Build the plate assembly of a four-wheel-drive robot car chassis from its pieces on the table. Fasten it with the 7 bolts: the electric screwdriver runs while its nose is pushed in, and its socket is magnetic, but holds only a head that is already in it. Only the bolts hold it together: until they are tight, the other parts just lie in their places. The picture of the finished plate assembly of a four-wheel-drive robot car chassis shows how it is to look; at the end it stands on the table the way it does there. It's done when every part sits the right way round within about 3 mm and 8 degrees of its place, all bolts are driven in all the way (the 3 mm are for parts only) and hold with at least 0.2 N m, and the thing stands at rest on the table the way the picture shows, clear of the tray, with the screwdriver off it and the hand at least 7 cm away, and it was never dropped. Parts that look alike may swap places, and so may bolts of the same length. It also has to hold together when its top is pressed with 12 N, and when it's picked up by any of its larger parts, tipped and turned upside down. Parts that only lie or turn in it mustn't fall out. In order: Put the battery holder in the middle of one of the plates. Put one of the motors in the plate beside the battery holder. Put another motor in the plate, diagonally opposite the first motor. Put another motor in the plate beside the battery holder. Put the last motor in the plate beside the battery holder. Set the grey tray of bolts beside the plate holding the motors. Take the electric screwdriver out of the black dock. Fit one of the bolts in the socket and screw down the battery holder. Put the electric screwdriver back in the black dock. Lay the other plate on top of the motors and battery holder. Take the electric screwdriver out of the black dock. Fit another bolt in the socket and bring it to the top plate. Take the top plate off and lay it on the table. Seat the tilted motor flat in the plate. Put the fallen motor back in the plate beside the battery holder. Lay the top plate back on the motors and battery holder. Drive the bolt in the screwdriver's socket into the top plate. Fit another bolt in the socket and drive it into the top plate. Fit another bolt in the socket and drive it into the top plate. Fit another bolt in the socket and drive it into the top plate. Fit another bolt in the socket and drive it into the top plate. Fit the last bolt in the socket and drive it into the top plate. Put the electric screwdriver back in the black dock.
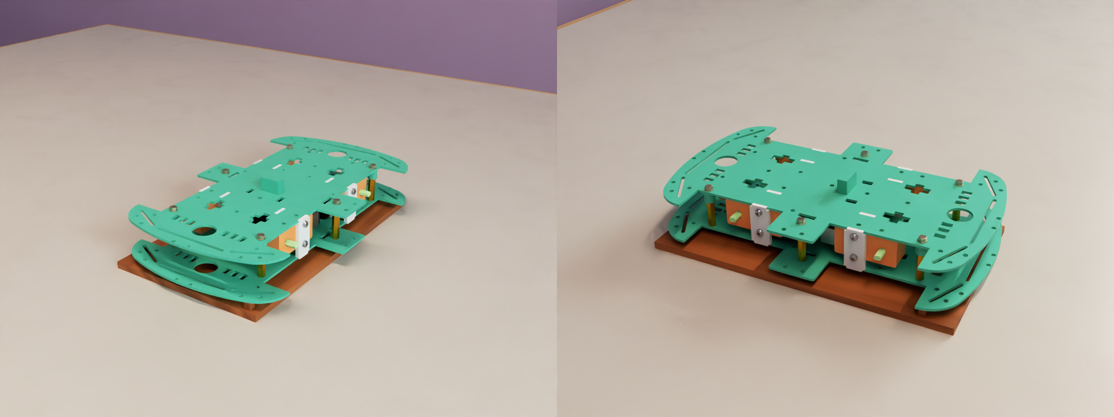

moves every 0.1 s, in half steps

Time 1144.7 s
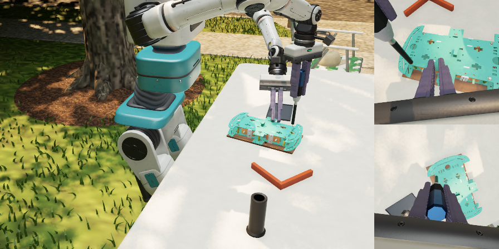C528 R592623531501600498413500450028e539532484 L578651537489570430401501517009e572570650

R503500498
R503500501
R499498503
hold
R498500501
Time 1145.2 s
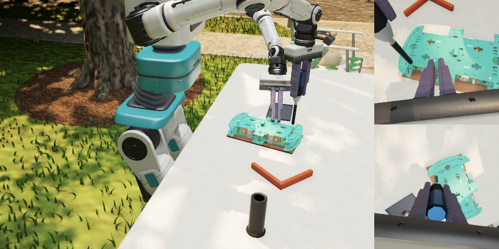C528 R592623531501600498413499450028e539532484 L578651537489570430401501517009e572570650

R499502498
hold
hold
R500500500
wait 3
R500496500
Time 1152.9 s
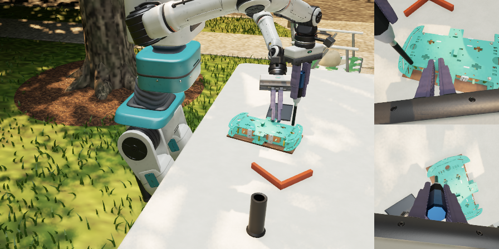C528 R592625531500600498413499450028e540533484 L578651537489570430401501517009e572570650

R500510500
R500514500
R500516500
R500516500
R500516500
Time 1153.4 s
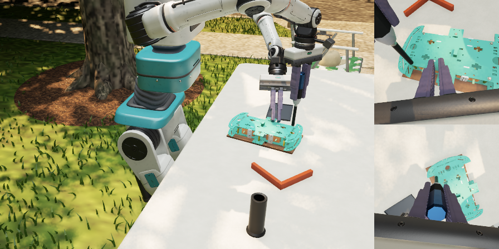C528 R592626531500600498413499450028e540534484 L578651537489570430401502517009e572570650

hold
hold
hold
hold
hold
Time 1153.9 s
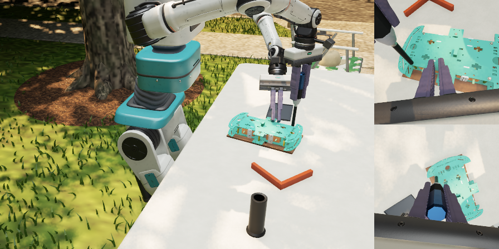C528 R592626531500600498413499450028e540534484 L578651537489570430401502517009e572570650

hold
hold
hold
hold
hold
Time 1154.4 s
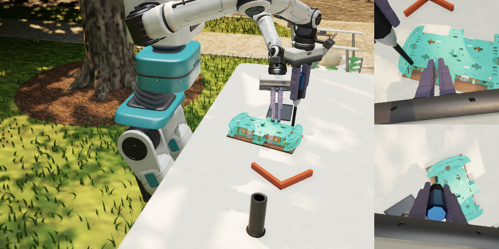C528 R592626531500600498413499450028e540534484 L578651537489570430401502517009e572570650

hold
R500516500
R499518498
hold
hold
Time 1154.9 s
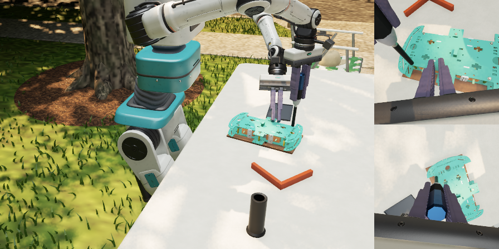C528 R592626531501600498413500450028e540534484 L578651537489570430401502517009e572570650

hold
hold
hold
hold
hold
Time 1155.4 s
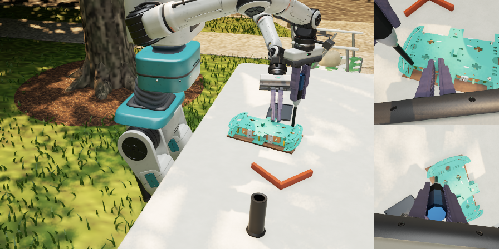C528 R592627531501600498413500450028e540534484 L578651537489570430401502517009e572570650

hold
hold
hold
R502516499
hold
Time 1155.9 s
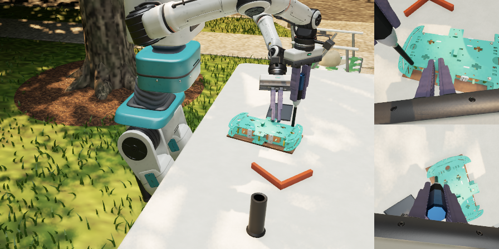C528 R592627531500600498413499450028e540535484 L578651537489570430401502517009e572570650

hold
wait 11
R500512500
R500506500
R500498500
R499490498
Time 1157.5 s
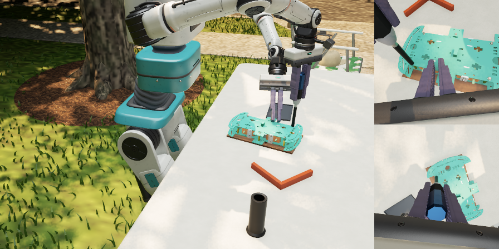C528 R592626531500600498413499450028e540534484 L578651537489570430401502517009e572570650

R497482499 L501506502
R500468500 L501500502
R500460500e492476505 L501488502
R500462500 L499478503
R498470501 L498478501
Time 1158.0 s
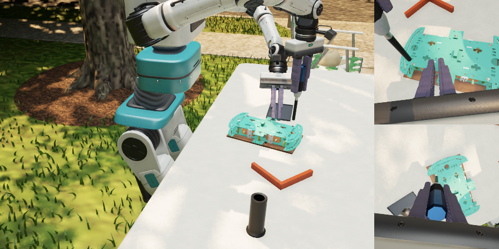C528 R592618531500600498413500450028e538529484 L578649537489571430401501517009e572568651

R500480500 L500484500
hold
hold
hold
hold
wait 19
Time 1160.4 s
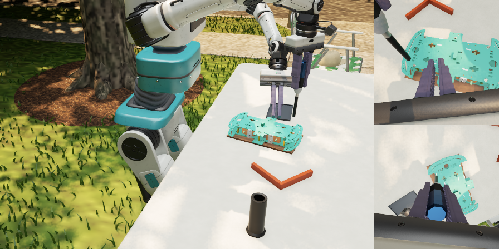C528 R592616531500600498413499450028e537528484 L578647537489571430401501517009e572567651

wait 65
R498496497500498500500 L501496502500500500540
R496490491500496500500 L503490508504500500540
R490484478500492500500 L503482519509500499540
R482478461500486500500 L505474537513500499540
R474472445500482500500 L509466554518500498527
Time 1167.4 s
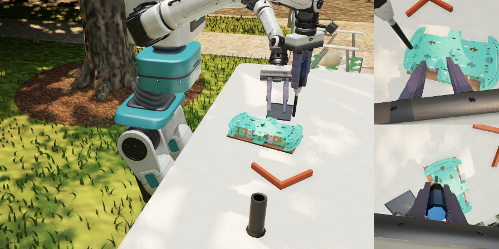C528 R590613526501600498417500444028e535526479 L578643542489575434401501517049e572562653

R468468432501480502500 L512460566521500496500e486444530
R464470426501478502500e456484435 L510462575523500495500
R462472422498480501500 L511470581522500498500e478458536
R461476421499482503500 L512478585522502498500
R462476419501482502500 L516476585521502496500
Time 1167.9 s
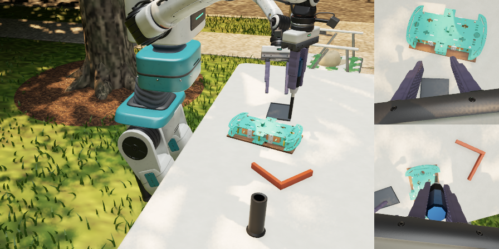C528 R581606508501600499428500430028e522522461 L582634560492586449401501517060e566550664

R460484416498484501500 L515484586521500499500
R464484418498484501500 L515484583521500499500
R464488421499484503500 L514488584521500499500
R462490422500484500500 L515492586519500497500
R462492422500486500500 L516494587521502496500e471488526
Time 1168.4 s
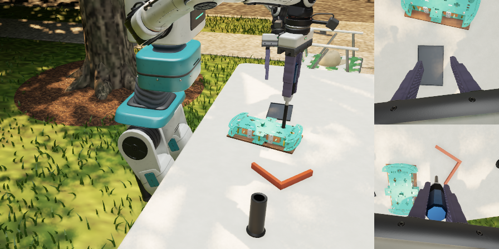C528 R570602483501600499442500419028e505524445 L586629586495594467401501517060e558547674

R463492424498486501500e444520465 L517496589522500498500
R466492425499486503500 L517498589524500497500
R466492422498484501500 L513502591526500495500
R463494417498484501500 L509508584526500495500
R460494416500484500500 L509508573524500497500e490510511
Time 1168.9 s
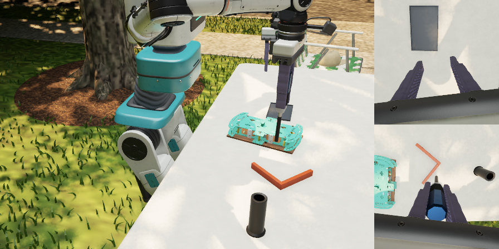C528 R560600461500600499454499411028e489531435 L590629611499599488401501517060e551545680

R460498416500484500500 L508510557521500499500
R463500417498484501500 L507508536515500497500
R461500418499484503500 L503506519509500499500
R461500421500482500500 L501502509504500500500
R462502422500480500500
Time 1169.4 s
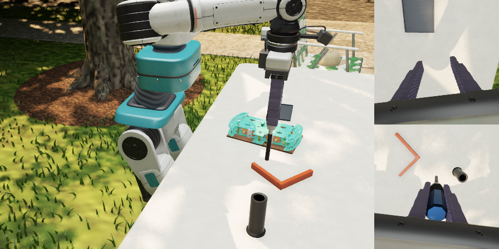C528 R550600440500600500468500405028e474540430 L591631620500600500401500517060e550547681

R465506423498480501500
R468508428498480501500
R472508437498480501500
R476508451500482500500
R484506468500488500500
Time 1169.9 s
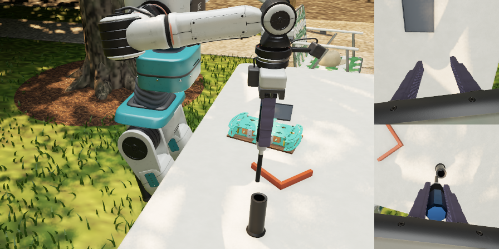C528 R540603419500600501488501401028e466546429 L591631620500600500401500517060e550547681

R491502479498492501500
hold
hold
hold
hold
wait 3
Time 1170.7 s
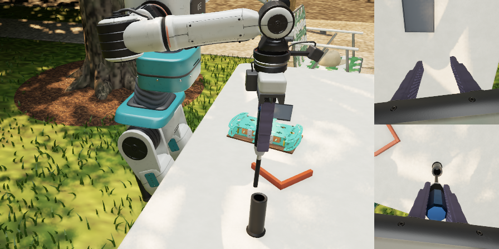C528 R539603417499600500491500400028e466546429 L591631620500600500401500517060e550547681

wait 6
R500500500
R503506501
R507514500501500497500
R511522498
R508532497
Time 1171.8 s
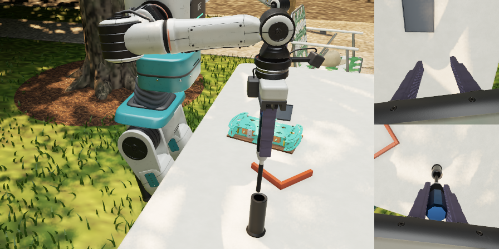C528 R541606417501600500491500400028e466547429 L591631620500600500401500517060e550547681

R505544497499500498500
R503554498
R502560499
R500560500
R498558501
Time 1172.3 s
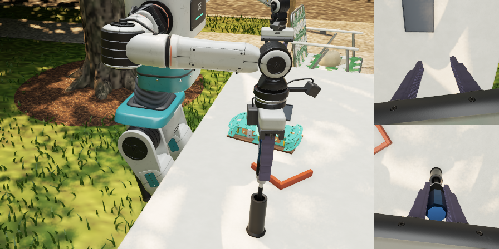C528 R541624416501600500491500400028e466550428 L591631620500600500401500517060e550547681

R498552501
R498540501
R500526500
R500518500
R500516500e503512501
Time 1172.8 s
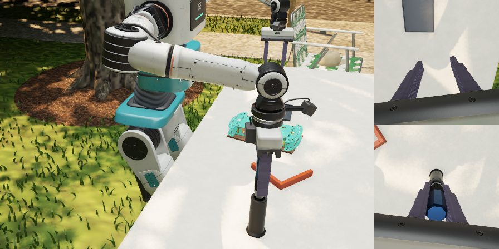C528 R541633416501600500491500400028e467552428 L591631620500600500401500517060e550547681

R501516502
R503510501
R502506499
R500504500
hold
hold
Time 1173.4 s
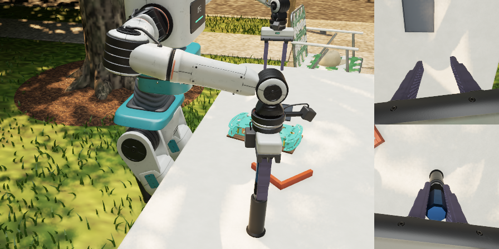C528 R541636416501600500491500400028e468553428 L591631620500600500401500517060e550548681

hold
hold
R502500499500500500522
R502502499
hold
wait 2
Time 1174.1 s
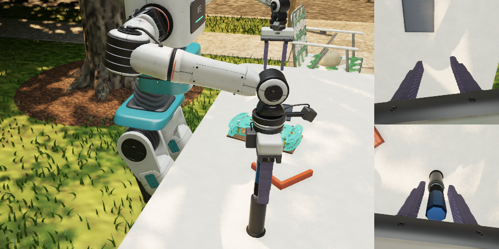C528 R542636416501600500491500400050e468553428 L591631620500600500401500517060e550548681

hold
R498500501
R498496501
R501490502
R501476502
R503460501
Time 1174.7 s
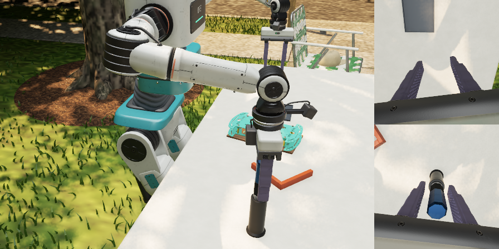C528 R542633416501600500491500400050e468553428 L591631620500600500401500517060e550548681

R502442499
R500428500
R498424501
R499424498
R501436497
